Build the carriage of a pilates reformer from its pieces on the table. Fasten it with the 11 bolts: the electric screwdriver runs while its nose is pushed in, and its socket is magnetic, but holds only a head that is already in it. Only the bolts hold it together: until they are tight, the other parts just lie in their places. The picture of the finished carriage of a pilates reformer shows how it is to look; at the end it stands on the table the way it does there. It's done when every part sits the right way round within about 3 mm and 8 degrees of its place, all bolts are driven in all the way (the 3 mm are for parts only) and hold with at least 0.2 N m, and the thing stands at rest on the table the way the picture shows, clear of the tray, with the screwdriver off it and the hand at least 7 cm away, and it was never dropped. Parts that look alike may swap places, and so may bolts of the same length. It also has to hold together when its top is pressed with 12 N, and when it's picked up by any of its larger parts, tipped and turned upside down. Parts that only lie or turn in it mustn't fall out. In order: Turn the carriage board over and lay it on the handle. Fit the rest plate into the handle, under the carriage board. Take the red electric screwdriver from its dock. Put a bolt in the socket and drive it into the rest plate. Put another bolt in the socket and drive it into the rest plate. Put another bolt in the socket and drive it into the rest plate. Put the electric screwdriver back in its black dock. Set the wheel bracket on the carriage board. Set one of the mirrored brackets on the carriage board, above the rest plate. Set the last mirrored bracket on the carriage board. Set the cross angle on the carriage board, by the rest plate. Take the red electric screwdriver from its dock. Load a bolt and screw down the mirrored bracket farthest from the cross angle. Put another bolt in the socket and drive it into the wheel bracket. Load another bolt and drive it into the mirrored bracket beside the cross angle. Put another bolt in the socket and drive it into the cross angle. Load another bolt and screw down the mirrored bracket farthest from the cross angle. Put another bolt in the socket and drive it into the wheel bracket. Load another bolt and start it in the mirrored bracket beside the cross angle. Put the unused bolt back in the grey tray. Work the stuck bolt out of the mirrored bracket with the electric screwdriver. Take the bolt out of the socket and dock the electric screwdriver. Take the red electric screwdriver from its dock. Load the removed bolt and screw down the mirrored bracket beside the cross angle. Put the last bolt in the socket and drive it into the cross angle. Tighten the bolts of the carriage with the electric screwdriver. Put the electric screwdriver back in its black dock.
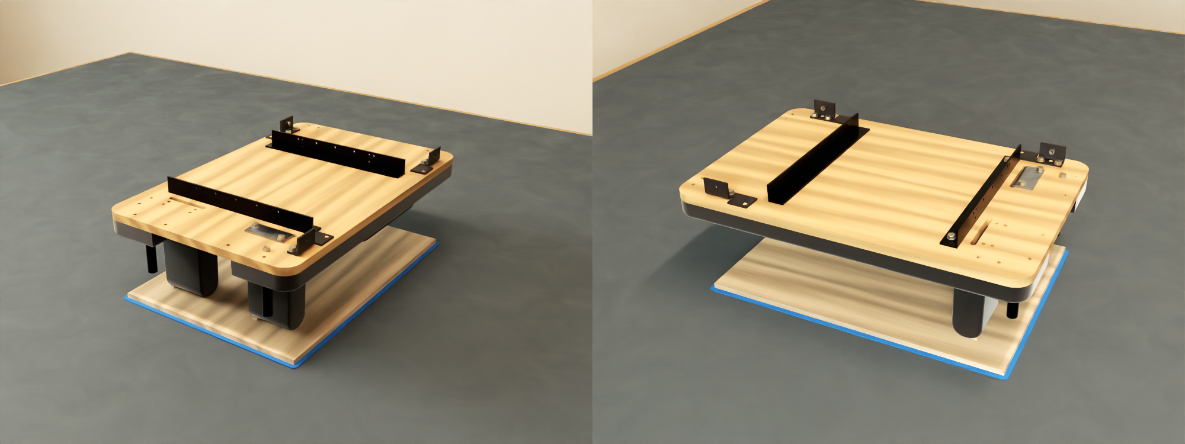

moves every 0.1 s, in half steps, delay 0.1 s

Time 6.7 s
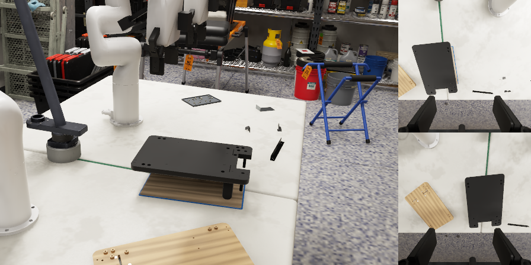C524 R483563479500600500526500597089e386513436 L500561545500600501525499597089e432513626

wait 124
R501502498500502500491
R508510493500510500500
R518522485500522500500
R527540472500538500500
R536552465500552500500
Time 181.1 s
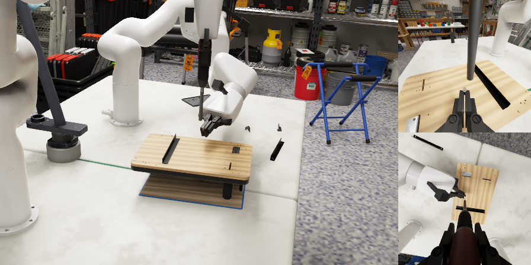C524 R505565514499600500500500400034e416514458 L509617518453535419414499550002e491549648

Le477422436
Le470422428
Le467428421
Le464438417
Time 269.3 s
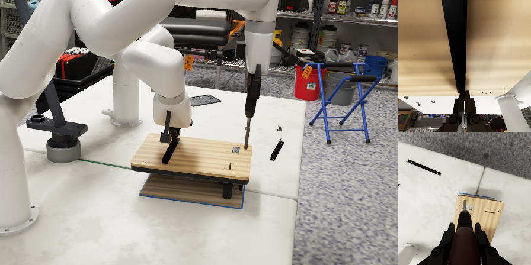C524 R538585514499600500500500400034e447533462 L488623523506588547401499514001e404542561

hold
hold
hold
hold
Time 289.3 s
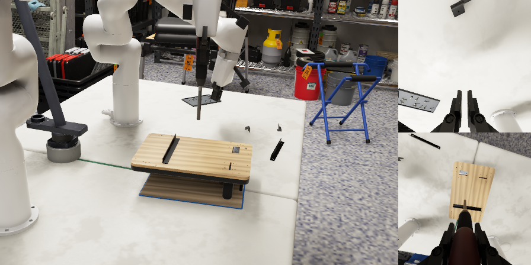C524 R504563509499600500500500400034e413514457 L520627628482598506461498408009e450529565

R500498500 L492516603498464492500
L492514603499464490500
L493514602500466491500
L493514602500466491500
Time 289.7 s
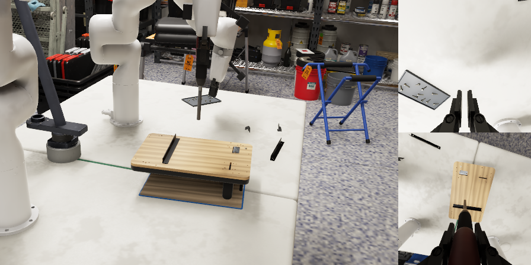C524 R504563509499600500500500400034e413514457 L518630647486599501484498401009e463526574

L496514604500466491500e560498552
L496514604500466491500
L498514600502466492500
L497514595502468492500
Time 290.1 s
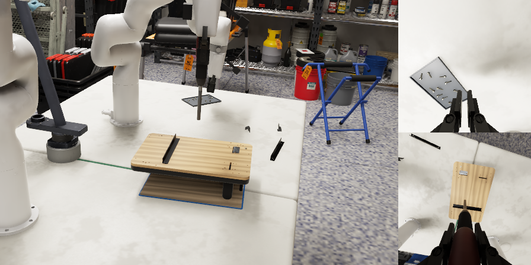C524 R504563509499600500500500400034e413514457 L517633669492600498510499400009e475526587

L499520578502474492500e547514550
L499526562503480495500
L499532543502486497500
L499530527502492497500
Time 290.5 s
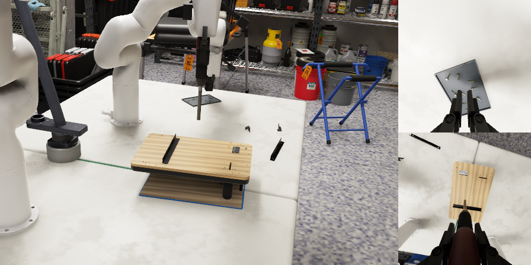C524 R504563509499600500500500400034e413514457 L515640684496600498526499404009e484529597

L500526512
L503518502501500498500
hold
hold
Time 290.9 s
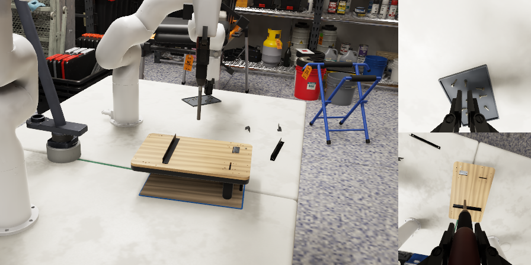C524 R504563509499600500500500400034e413514457 L516643685497600498527499404009e486531599

hold
L500500500
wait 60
L500502500
L500506500
L501512498
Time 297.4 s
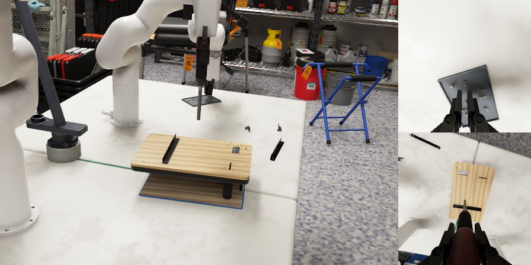C524 R504563509499600500500500400034e413514457 L516643684497600498527499404009e486531599

L499518497500502500500
L499520497
L498518499
L500512500
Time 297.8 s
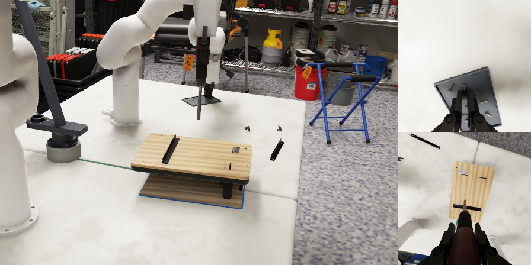C524 R504563509499600500500500400034e413514457 L516647684497600498526499403009e488532600

L500508500
L500504500
hold
hold
L500502500500500500491
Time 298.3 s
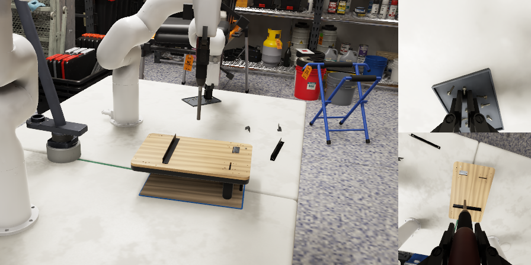C524 R504563509499600500500500400034e413514457 L516648684497600498526499403009e488532600

hold
hold
L501502498
hold
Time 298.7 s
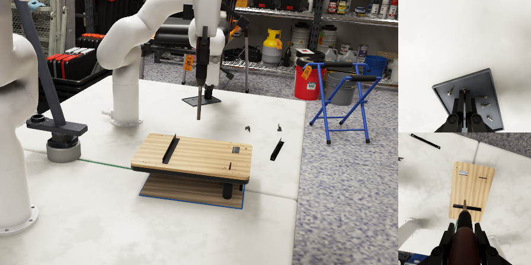C524 R504563509499600500500500400034e413514457 L516648684497600498526499403002e488532600

hold
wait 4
L500500500
L500496500
L500490500
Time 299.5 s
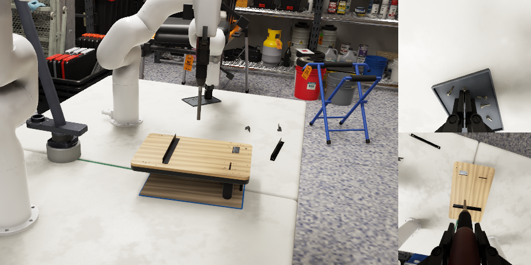C524 R504563509499600500500500400034e413514457 L516648684497600498526499403002e488532600

L500480500
L497476501
L499480502
L500486500e498500492
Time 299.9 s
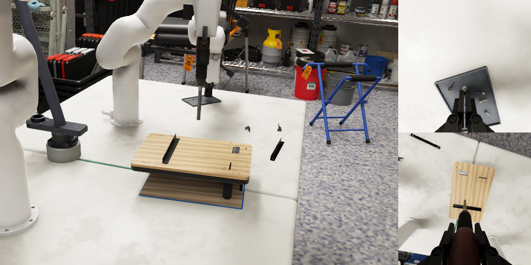C524 R504563509499600500500500400034e413514457 L515644684497600498526499403002e486530599

hold
hold
hold
hold
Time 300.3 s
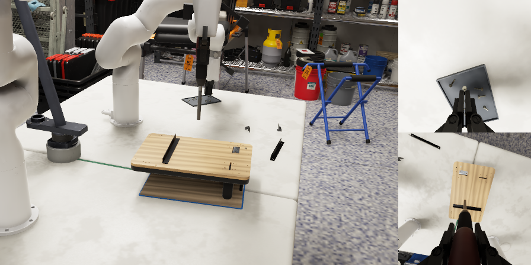C524 R504563509499600500500500400034e413514457 L516643684497600498526499403002e486531598

L500500500
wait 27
R501500503 L500494500
R503502511 L500484496500502500500
R504506514 L503476486501508498500
R503506515 L507474472501518498500
